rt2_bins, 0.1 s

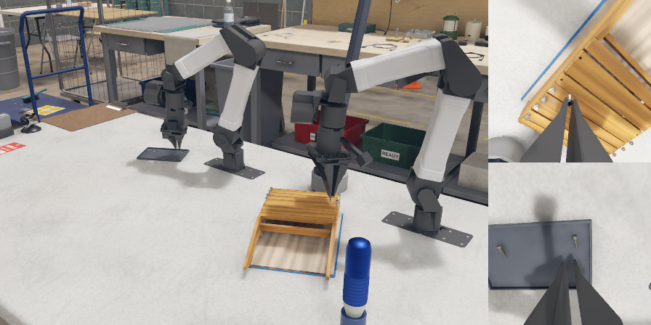R 90 -512 36, 3 -7 -100, -58 81 -7, 10. L 218 132 108, 5 -6 -100, 82 -57 8, 6. Camera 1151 657 618, -71 -59 -38, -64 77 -2

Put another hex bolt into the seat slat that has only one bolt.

0 127 128 125 130 129 128 222 128 129 126 128 128 127 248
